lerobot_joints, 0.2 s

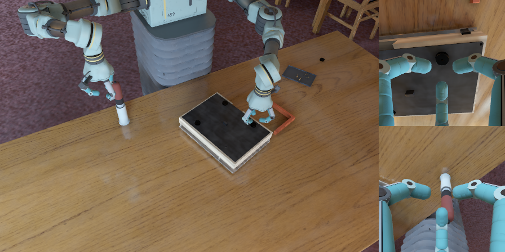R joints 120 75 -107 108 -122 123 -25, 402 -438 260, 0 0 -100, -96 -27 0, 34, tips 0 -25 132, 21 12 132, -21 12 132. L joints 86 7 -94 50 -121 101 51, 635 68 102, 0 0 -100, 77 64 0, 34, tips 0 25 132, 22 -12 133, -21 -12 133. Torso joints 328. Base. Camera 1206 -525 1002, -56 30 -77, 45 89 1
{"right_j1.pos": 120.2, "right_j2.pos": 74.8, "right_j3.pos": -106.6, "right_j4.pos": 108.4, "right_j5.pos": -121.6, "right_j6.pos": 123.3, "right_j7.pos": -25.0, "right_grip.pos": 24, "right_thumb_x.pos": 0.0, "right_thumb_y.pos": -25.0, "right_thumb_z.pos": 132.4, "right_index_x.pos": 21.3, "right_index_y.pos": 12.5, "right_index_z.pos": 132.3, "right_middle_x.pos": -21.3, "right_middle_y.pos": 12.4, "right_middle_z.pos": 132.0, "left_j1.pos": 86.5, "left_j2.pos": 7.5, "left_j3.pos": -93.8, "left_j4.pos": 49.6, "left_j5.pos": -121.4, "left_j6.pos": 101.4, "left_j7.pos": 50.9, "left_grip.pos": 24, "left_thumb_x.pos": 0.0, "left_thumb_y.pos": 24.9, "left_thumb_z.pos": 132.4, "left_index_x.pos": 21.6, "left_index_y.pos": -12.2, "left_index_z.pos": 132.6, "left_middle_x.pos": -21.5, "left_middle_y.pos": -12.5, "left_middle_z.pos": 132.8, "t1.pos": 328.0, "forward.pos": 0.0, "left.pos": 0.0, "turn_left.pos": 0.0}

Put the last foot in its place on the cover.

{"right_j1.pos": 120.2, "right_j2.pos": 74.8, "right_j3.pos": -106.6, "right_j4.pos": 108.4, "right_j5.pos": -121.6, "right_j6.pos": 123.3, "right_j7.pos": -25.1, "right_grip.pos": 24, "right_thumb_x.pos": 0.0, "right_thumb_y.pos": -24.6, "right_thumb_z.pos": 132.4, "right_index_x.pos": 21.4, "right_index_y.pos": 12.6, "right_index_z.pos": 132.2, "right_middle_x.pos": -21.4, "right_middle_y.pos": 12.5, "right_middle_z.pos": 132.0, "left_j1.pos": 88.2, "left_j2.pos": 7.7, "left_j3.pos": -94.0, "left_j4.pos": 50.0, "left_j5.pos": -120.8, "left_j6.pos": 103.0, "left_j7.pos": 50.2, "left_grip.pos": 24, "left_thumb_x.pos": 0.0, "left_thumb_y.pos": 25.2, "left_thumb_z.pos": 132.4, "left_index_x.pos": 21.7, "left_index_y.pos": -12.3, "left_index_z.pos": 132.6, "left_middle_x.pos": -21.4, "left_middle_y.pos": -12.0, "left_middle_z.pos": 132.9, "t1.pos": 328.0, "forward.pos": 0.0, "left.pos": 0.1, "turn_left.pos": 0.0}
